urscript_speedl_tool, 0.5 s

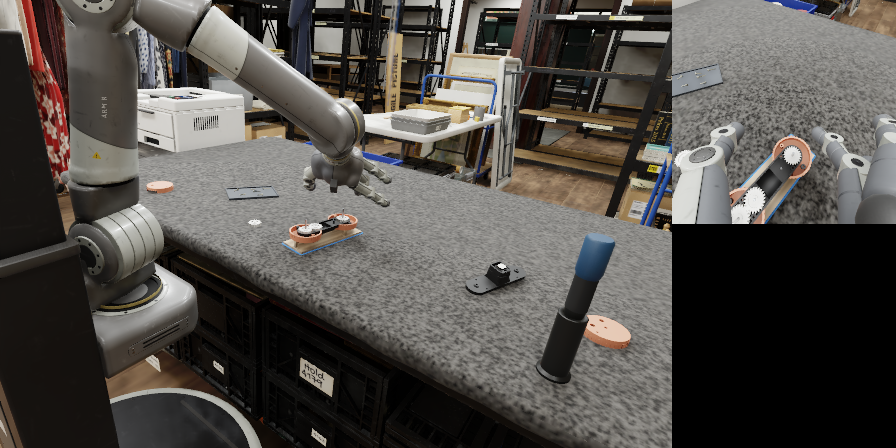R 26 309 946, 6 65 76, 100 2 -10, 95, tips 0 -68 182, 30 116 164, 0 50 185, -30 117 164. Base. Camera 427, 3 40 92, 100 -7 0

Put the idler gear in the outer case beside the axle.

speedl(in_tool([0.016, -0.051, 0.045, 0.09, -0.66, -0.11]), a=5)
rq_move(219)
set_thumb([0.000, 0.059, -0.021])
set_index([0.000, -0.025, 0.015])
set_middle([0.000, -0.046, -0.025])
set_ring([0.000, -0.024, 0.016])
set_base([0.000, 0.000, 0.000])
